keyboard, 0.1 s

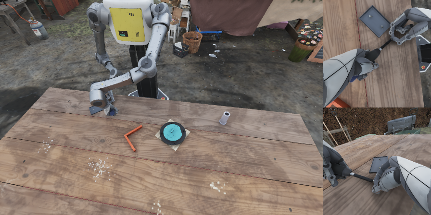R -423 862 749, 25 71 -66, -94 2 -34, 0, tips 19 45 122, 21 56 124, 7 49 67, -11 47 60. L -316 818 650, 69 62 37, 64 -76 8, 0, tips 24 -80 122, 25 -83 102, 5 -53 85, -13 -42 79. Base. Camera 870, -2 78 63, 100 2 0

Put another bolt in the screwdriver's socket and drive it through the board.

-
